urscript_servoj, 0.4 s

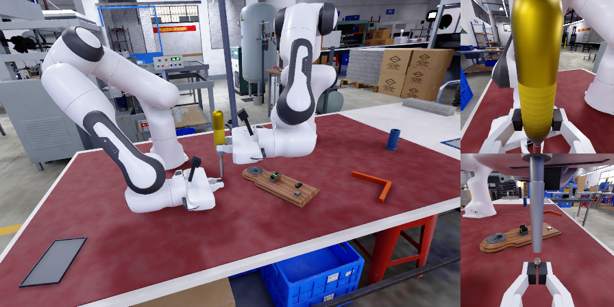R joints -60 52 48 139 59 58 18, 459 -201 94, 0 100 0, 100 0 0, 3. L joints 41 31 -2 113 112 79 33, 460 -183 232, -26 -96 4, -97 26 0, 33. Camera 1099 -320 519, -87 22 -44, 28 96 -6
servoj([-1.0469, 0.9072, 0.8454, 2.4199, 1.0348, 1.0204, 0.3189]) # right
rq_move(247) # right
servoj([0.7076, 0.5444, -0.0349, 1.9794, 1.9503, 1.3836, 0.5778]) # left
rq_move(148) # left

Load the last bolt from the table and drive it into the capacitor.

rq_move(236) # right
servoj([0.7057, 0.5568, -0.0335, 1.9753, 1.9510, 1.3873, 0.5706]) # left
rq_move(255) # left
